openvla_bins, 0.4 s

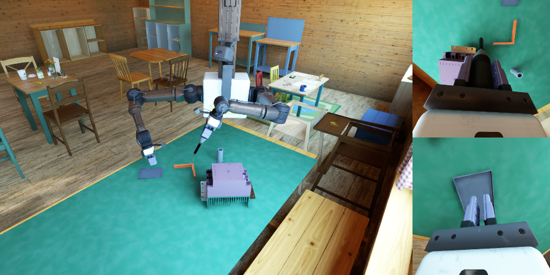R -332 157 1540, 27 93 25, 13 23 -97, 12. L -2 -23 1286, -45 80 41, 4 -44 90, 37. Base. Camera 1024, 0 -85 -53

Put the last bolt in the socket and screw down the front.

137 118 122 130 110 123 31 176 134 79 139 145 81 0 128 128 128
